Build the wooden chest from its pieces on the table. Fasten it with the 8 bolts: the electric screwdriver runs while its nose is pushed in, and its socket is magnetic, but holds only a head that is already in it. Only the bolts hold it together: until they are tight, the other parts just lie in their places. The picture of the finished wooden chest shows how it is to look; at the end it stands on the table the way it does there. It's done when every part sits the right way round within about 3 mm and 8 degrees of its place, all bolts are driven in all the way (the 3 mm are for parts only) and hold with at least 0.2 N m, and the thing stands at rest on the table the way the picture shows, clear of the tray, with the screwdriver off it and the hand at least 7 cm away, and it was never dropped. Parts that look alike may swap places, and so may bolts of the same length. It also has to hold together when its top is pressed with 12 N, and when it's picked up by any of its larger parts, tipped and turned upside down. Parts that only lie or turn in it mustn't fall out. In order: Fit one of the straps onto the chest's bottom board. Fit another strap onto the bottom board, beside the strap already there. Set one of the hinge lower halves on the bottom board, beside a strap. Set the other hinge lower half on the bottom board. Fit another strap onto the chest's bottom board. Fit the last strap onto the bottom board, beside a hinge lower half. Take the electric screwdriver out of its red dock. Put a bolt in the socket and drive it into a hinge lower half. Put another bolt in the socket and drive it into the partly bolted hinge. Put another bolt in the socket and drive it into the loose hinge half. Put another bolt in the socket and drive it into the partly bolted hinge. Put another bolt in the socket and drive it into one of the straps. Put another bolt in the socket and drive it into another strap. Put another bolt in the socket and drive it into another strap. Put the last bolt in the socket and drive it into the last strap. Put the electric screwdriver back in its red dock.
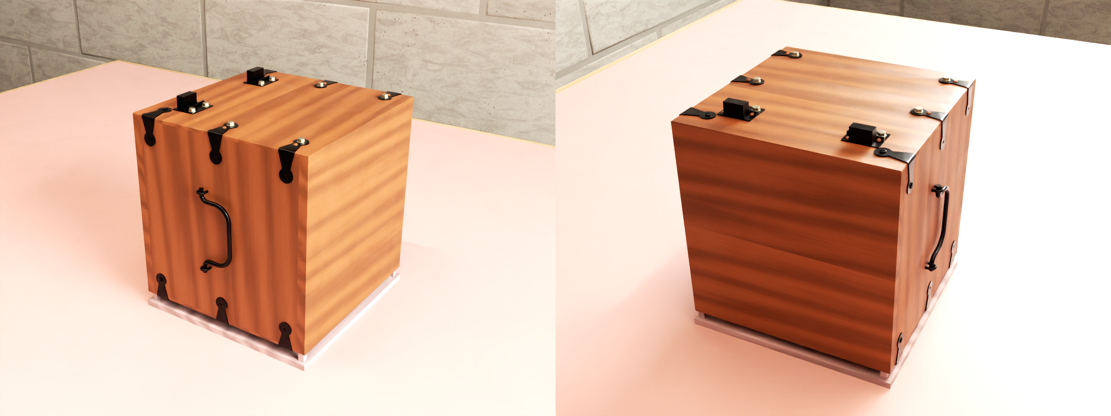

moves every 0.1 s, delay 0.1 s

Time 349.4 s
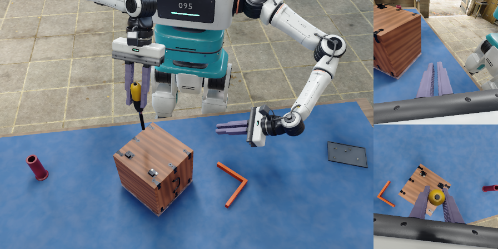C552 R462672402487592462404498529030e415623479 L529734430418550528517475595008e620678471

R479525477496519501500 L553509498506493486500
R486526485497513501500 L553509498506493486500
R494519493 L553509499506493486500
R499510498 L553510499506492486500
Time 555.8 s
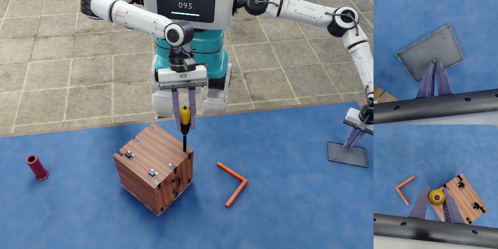C552 R499688397505589455401498485030e432633469 L661771436500600499415501553007e636669499

R500487501 L501508500
R496477510502507499500 L500508500
R489472523503517499500 L500506501
R484480534502524500500 L500504500500501500500
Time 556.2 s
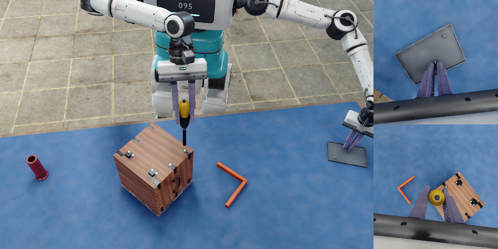C552 R497682400503590457400500493030e433631470 L661774435500600499415501553007e636671498

R480489540502529501500 L500502500
R478496543502532501500 L500501500
R479500545501533501500
R482503540499529501500
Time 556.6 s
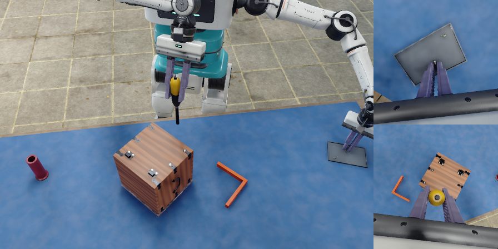C552 R489677417484591462407499537030e432622475 L661775436500600499416501554007e636672498

R485503533499524501500e503487508
R489502523499517501500
R494502514499511501500
R497502507500506501500
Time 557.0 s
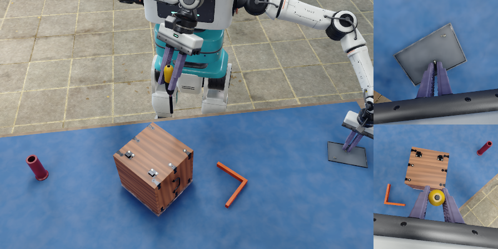C552 R484678430471590467424499564030e432616478 L661775436500600499416501554007e636672498

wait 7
L500502500
hold
hold
hold
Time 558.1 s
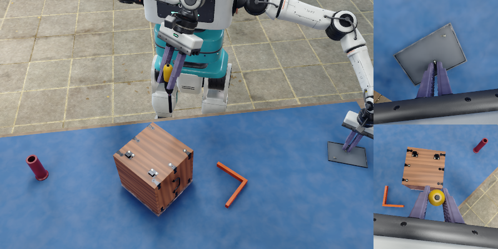C552 R483679431470590468426499567030e433616478 L661775436500600499416501554007e636672498

hold
hold
hold
hold
L500502500500500500493
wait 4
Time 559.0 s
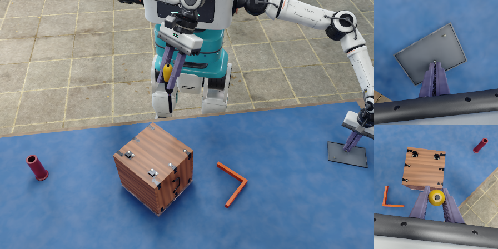C552 R483679431470590468426499567030e433616478 L661775435501600499416501554002e636672498

L499502500
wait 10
L499501500
L499498500
L497492499
R500499501 L491482498501502502500
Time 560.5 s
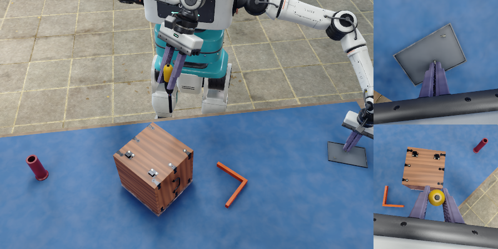C552 R483679431470590468426499567030e433616478 L661774436500600499416501554002e636672498

L480475498501505504500
L466476499502508508500
L456480500503510511500
L451484499503512512500
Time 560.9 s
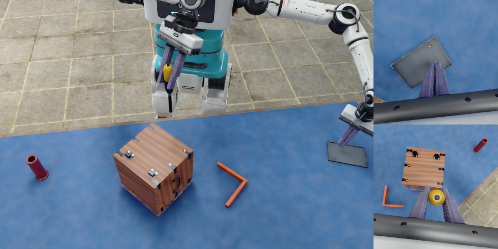C552 R483679431470590468426499567030e433616479 L649764435492600501421493561002e637666500

L448485498503512512500
L446486498502512512500
L447486498501512513500
L449487498501511513500
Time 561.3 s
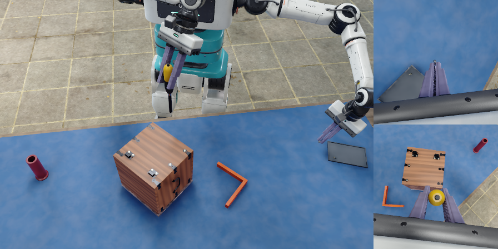C552 R483679431470590468426499567030e433616479 L626758434476597508437478574002e637666500

L450487498500511513500
L449488498500511513500
L448488498500511513500e496507490
L447488498499511514500
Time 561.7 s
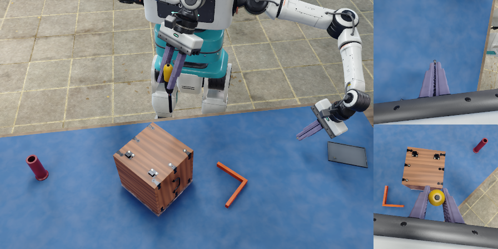C552 R483679431470590468426499567030e433616479 L603752434459590513456467584002e636669497

L448487498498511514500
L449489498498510514500
L449489497497509514500
L448488498497509514500
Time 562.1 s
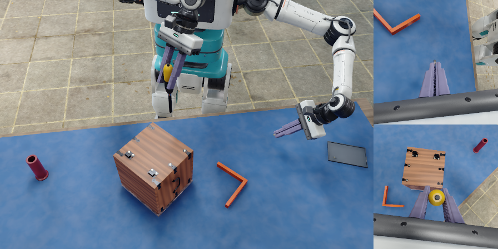C552 R483679431470590468426499567030e433616478 L579746433444580519478463590002e633674492

L447488499497509514500
L448489499496508514500
L450488500496508514500
L450487500496508514500
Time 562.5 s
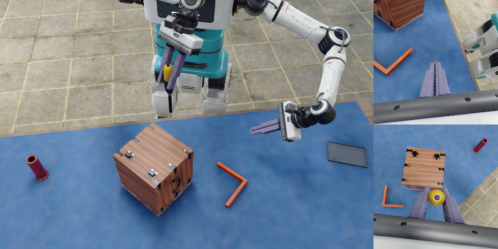C552 R483679431470590468426499567030e433616478 L556740432431568523498466594002e629680487

L449487500495507514500
L448488499495506514500
L449488499495506514500e483516485
L449488498494506514500
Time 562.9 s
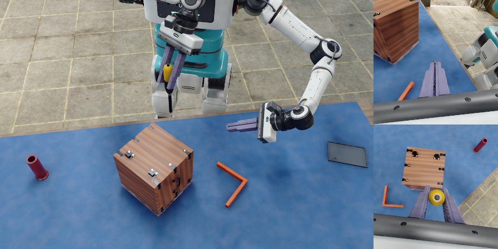C552 R483679431470590468426499567030e433616478 L533734432421554528515474595002e623689480

L449488498494505514500
L448488499495504513500
L448487500494504513500
L449487500494503513500
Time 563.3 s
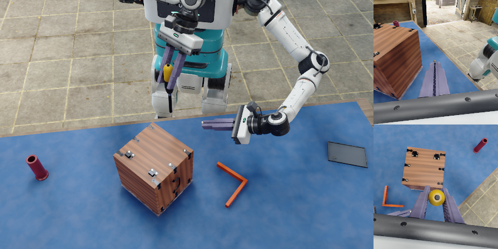C552 R483679431470590468426499567030e433615478 L511729432413539530527486595002e613697474

L452487501495503512500
L456487504496502509500
L463488505497501506500
L477492505498500503500
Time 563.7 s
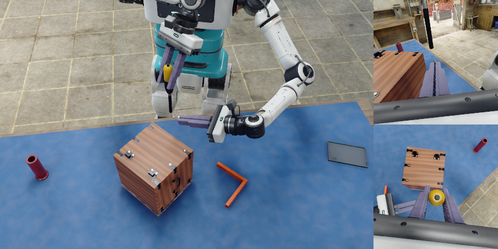C552 R483679431470590468426499567030e433615478 L490723433409527532533498594002e601704468

L489496503
L496498501
L498499501
hold
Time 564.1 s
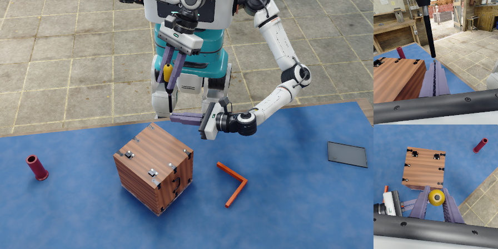C552 R483679431470590468426499567030e433615478 L485721434409526531533500595002e598705467

hold
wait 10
R500500500
R499501501
R499502501
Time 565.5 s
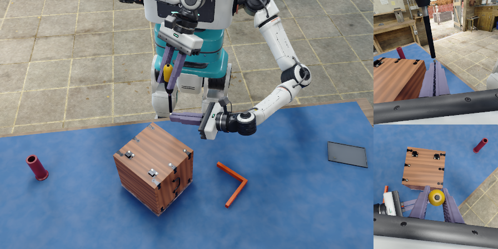C552 R483679431470590468426499567030e433616478 L485721434409526532533500595002e598705467

R499503501
R500504500
R500503500
R500502500
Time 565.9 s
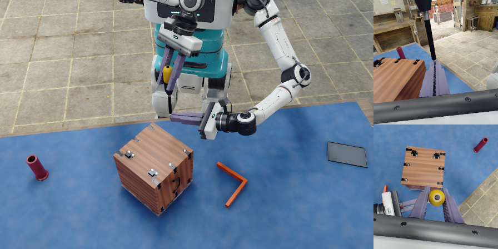C552 R483681431470590468426499567030e432616478 L485721434409526532533500595002e598705467

R500502501
R500501501500496500500
R501501500500488500500
R502501499500483500500 L500498500500500501500
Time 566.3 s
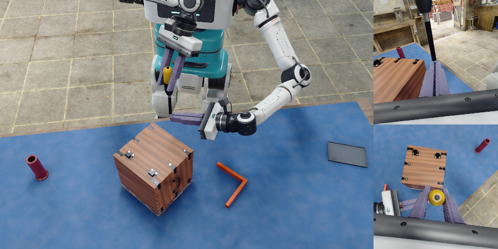C552 R483681431471590466422499563030e431616478 L485721434409527532533500595002e598705467

R502500500500482500500
R502500500500482500500
R501501499501482500500
R502501498501483500500
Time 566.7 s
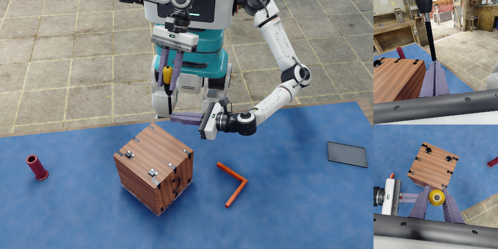C552 R484681431482590459408500539030e424617479 L485721434409526532533500595001e598705467

R503501499500483501500
R503501500500482501500 L500499500
R502500500500482500500
R502500500501482500500
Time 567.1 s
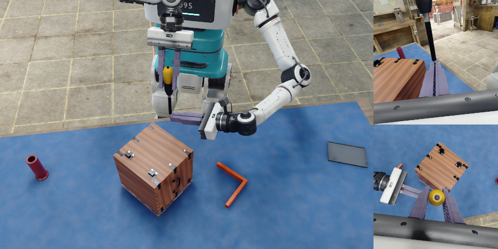C552 R485681431493589456401499512030e417620480 L485721434409526532533500595001e598705467

R502501500501482500500
R502501500500482500500
R502500500500483500500
R503500500500483500500e487507504
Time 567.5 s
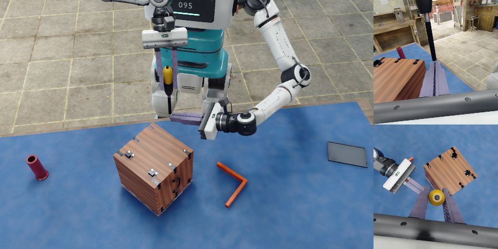C552 R485681431506590456401499484030e409624481 L485721434409526531533500595001e598705467

R504500501500482500500
R503500502500482500500
R502500502500482500500
R502500502500482500500
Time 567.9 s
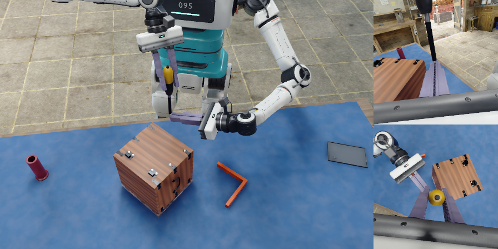C552 R487681431518590459409499458030e403628482 L485721434409526532533500595001e598706467

R502500501500482500500
hold
R500501499500502500500
R500501499500509500500
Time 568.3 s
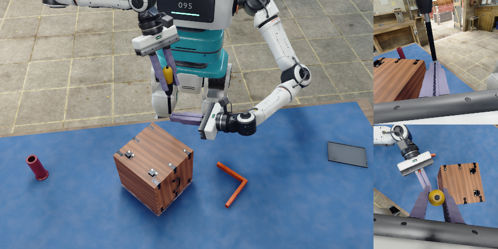C552 R487681431525590463419499442030e399633483 L485721434409526531533500595002e598706467

R499501500500510500500
R499501500500508500500
hold
hold
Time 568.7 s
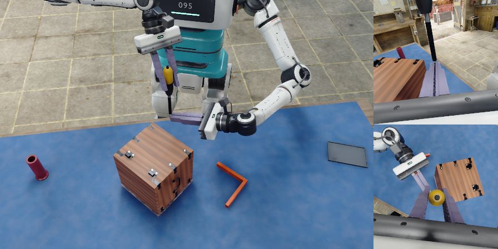C552 R487682431521590460412499452030e401631482 L485721434409526532533500595001e598706467

hold
hold
hold
hold
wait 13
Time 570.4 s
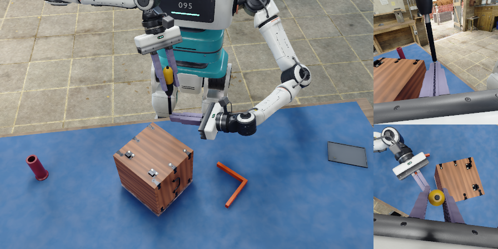C552 R487682431521590461412499452030e401631482 L485721434409526532533500595001e598706467

hold
hold
hold
hold
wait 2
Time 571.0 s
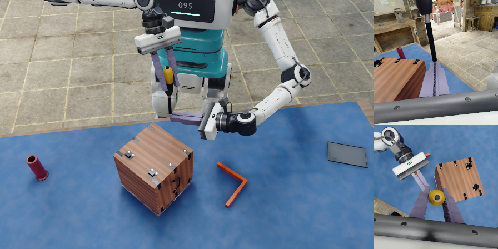C552 R487682431521590461412499452030e401631482 L485721434409526532533500595002e598706467

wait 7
R500498500
R500496500500504500500
R499493499500510501500
R498492498500524501500e520479499
R496494498500541500500
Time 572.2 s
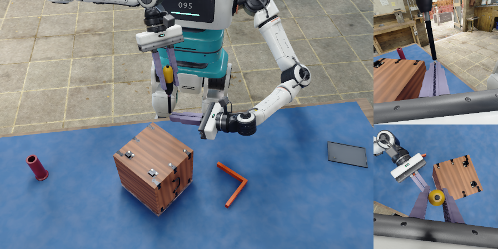C552 R486680431515590459407499464030e403629482 L485721434409526532533500595002e598706467

R494496499500549500500
R493497501499551500500
R494499502499546500500e543483497
R496499502499537500500
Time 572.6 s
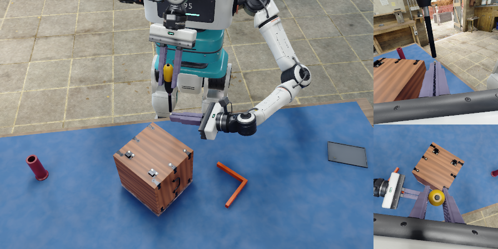C552 R484679431483590459407498536030e421618480 L485721434409526532533500595002e598706467

R497499502499526499500
R498499501499516499500
R499499501500508500500
hold
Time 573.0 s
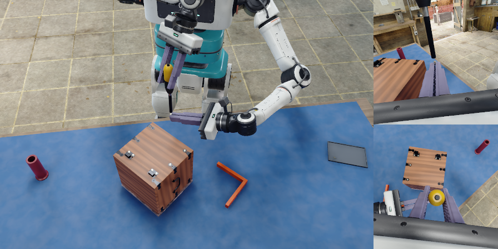C552 R483679431470590467425499566030e432615479 L485721434409526532533500595002e598706467

hold
R500500500
hold
hold
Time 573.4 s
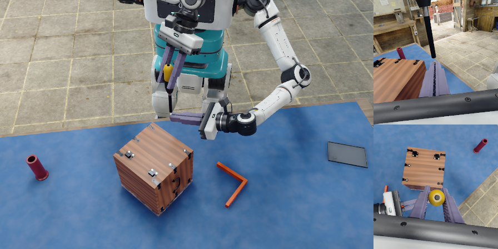C552 R483679431470590468425499567030e433615479 L485721434409526532533500595002e598706467

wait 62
R500501500
R500503500
R500504501
R500504501
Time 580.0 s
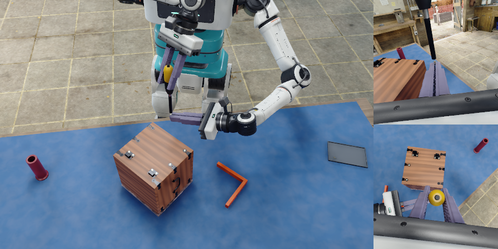C552 R483680431470590468425499567030e433616479 L485721434409526532533500595002e598706467

R500504500
R499503500
hold
R500501500
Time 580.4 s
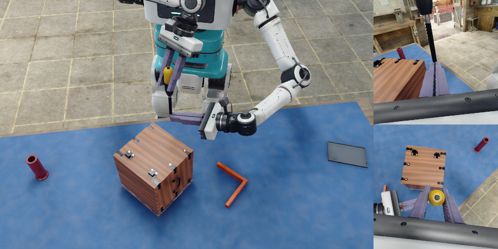C552 R483682432470590468425499567030e432616478 L485721434409526532533500595002e598706467

R502501500500493500500
R503501500500486500500
R502500500500483500500
R502499500500482500500
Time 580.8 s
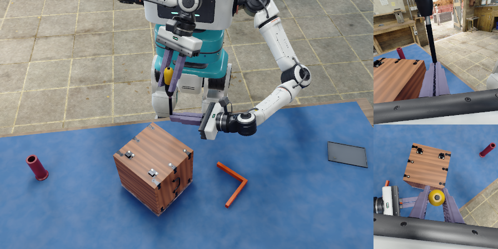C552 R484682431474589463417499556030e430617478 L485721434409526532533500594002e598706467

R502499499501482500500
R502499498501482500500
R503500499501482500500e483502503
R503500500501482500500
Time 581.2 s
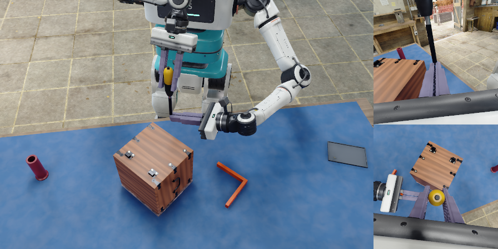C552 R485682431486590458405499530030e422619479 L485721434409526531533500595002e598706467

R503500501500482500500
R503500501500482500500
R502499500501483500500
R502499500501483500500
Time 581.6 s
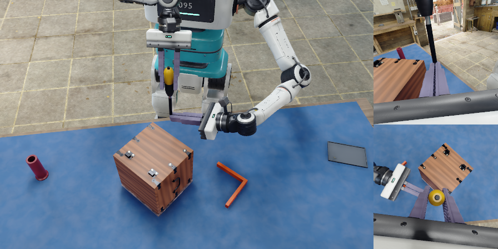C552 R486682431498589455400499502030e415621481 L485721434409526532533500594001e598706467

R503499500501482500500
R503499500501482500500
R504500501500482500500
R504500502500482500500
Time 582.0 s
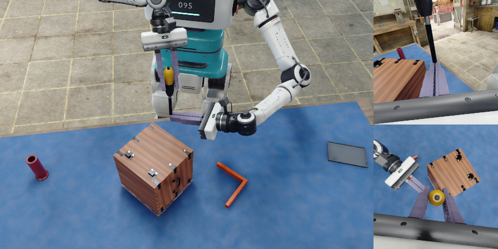C552 R487682431510590457403499475030e408625481 L485721434409526532533500595001e598706467

R503500502500483499500
R502500502500483499500
R502499501501482500500
R502499501501483500500e491508503
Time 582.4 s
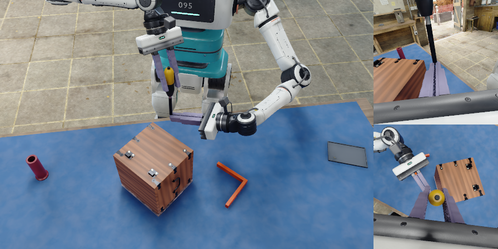C552 R488682431521589461414499450030e402630482 L485721434409526532533500595001e598706467

R501500501500494500500
R499500500500506499500
R499500500500510500500 L500499500
R499501499500510500500
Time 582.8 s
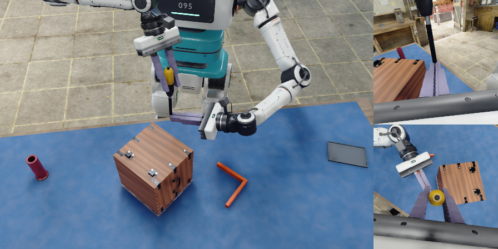C552 R488682431524589462416499446030e400631483 L485721434409526532533500595001e598706467

R499501500500506500500
hold
hold
hold
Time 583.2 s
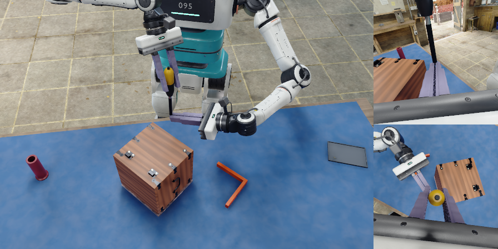C552 R487682431520589460412499452030e402630483 L485721434409526532533500595002e598706467

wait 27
L500499500500500500514
L500499500500500500508
hold
hold
hold
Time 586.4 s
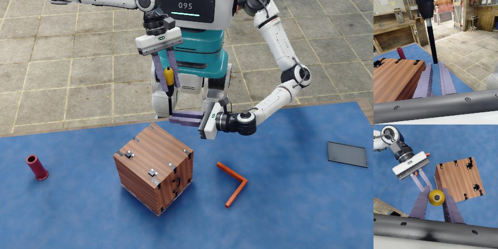C552 R487683431520590460412499452030e402630482 L485721434409526531533500595016e598706467

hold
L500501500500500500497
hold
L500501500500500500495
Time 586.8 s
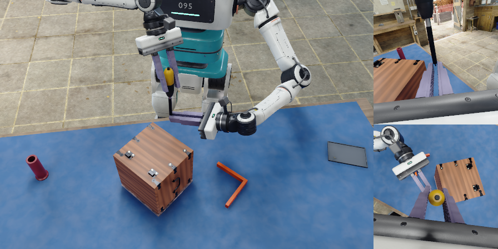C552 R487683431520589460412499452030e402630482 L485721434409526532533500594009e598706467

L500501500500500500514
hold
hold
L500500501500500500493
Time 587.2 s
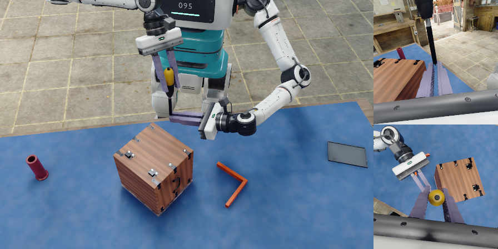C552 R487683431520589460412499452030e402630482 L485721434409526532533500594016e598706467

hold
hold
hold
hold
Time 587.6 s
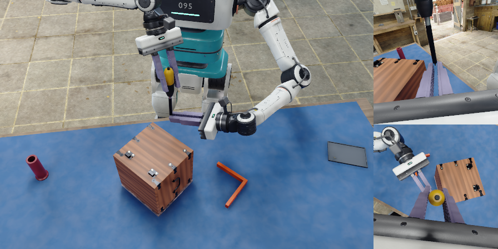C552 R487683431521589460412499452030e402630483 L485721434409526532533500594009e598706467

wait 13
R500497500 L503501499
R499493500500501500500 L506503497
R490483493502508501500 L514508495501500499500
R480474485503517501500 L524512494502499498508
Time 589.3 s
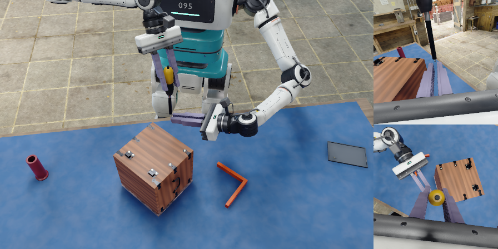C552 R486681431519590460411499454030e402630483 L487722433409526532533500594008e598706467

R470478476502525500500 L536514493503498494500e519489506
R463489470501531501500 L546515493505498489500
R458499468500534501500 L550514495506497487500
R459506467498534501500 L551513497506496486500
